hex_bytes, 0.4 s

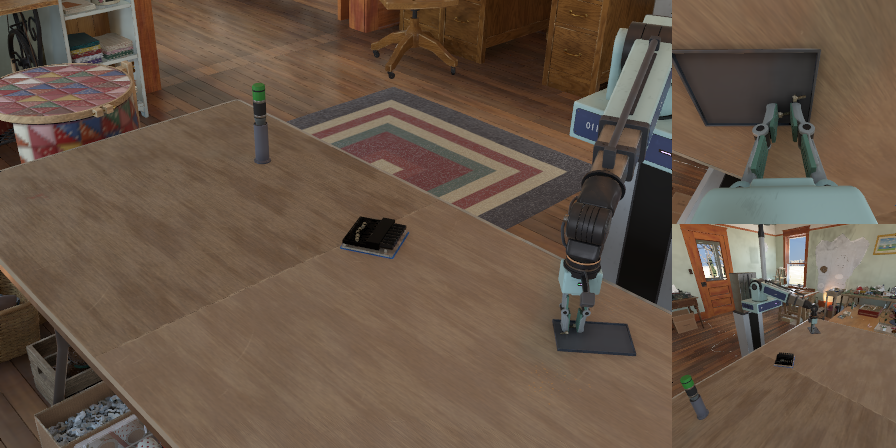R 464 1022 1357, 0 100 0, -100 0 8, 16. Base. Camera 1040, 0 50 86, 100 1 0

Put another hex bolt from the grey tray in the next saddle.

7AC8736DD7FF800847DE9800800800
